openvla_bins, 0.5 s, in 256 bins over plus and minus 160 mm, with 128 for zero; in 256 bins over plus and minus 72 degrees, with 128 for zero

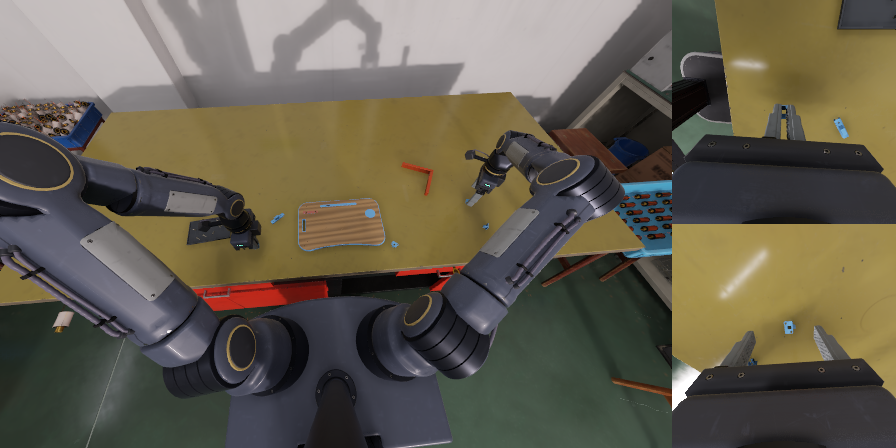R 509 -112 830, 0 51 86, 47 -76 45, 85. L -264 64 724, 0 51 86, -11 -85 51, 7. Base. Camera 717, 0 -51 -86

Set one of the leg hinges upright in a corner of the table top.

128 128 128 128 128 128 197 153 106 140 128 95 74 11 128 128 128
